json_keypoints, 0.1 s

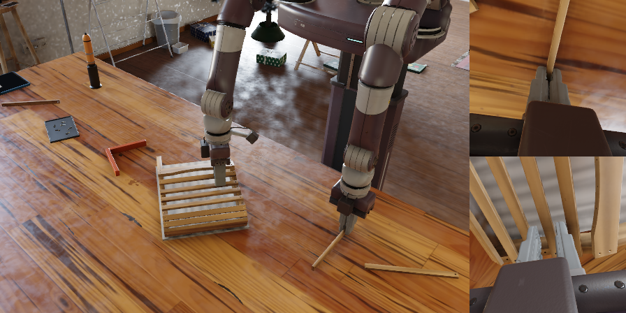R 515 -75 88, 0 2 -100, -65 -76 -2, 22. L 391 250 30, -2 0 -100, 4 -100 0, 6. Base. Camera 1187 579 825, -61 -54 -58, -67 74 0
{"right": {"points": [514.2, -77.7, 207.6, 528.2, -59.4, 88.0, 501.3, -91.3, 87.3]}, "left": {"points": [393.3, 250.1, 149.5, 391.7, 236.9, 29.6, 390.6, 262.8, 29.5]}, "base": [0.0, 0.0, 0.000]}

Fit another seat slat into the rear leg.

{"right": {"points": [509.1, -84.0, 223.5, 526.7, -59.8, 105.4, 492.6, -83.8, 102.8]}, "left": {"points": [401.4, 229.2, 171.9, 387.4, 217.2, 52.9, 386.5, 237.2, 52.7]}, "base": [0.1, -0.1, 0.000]}
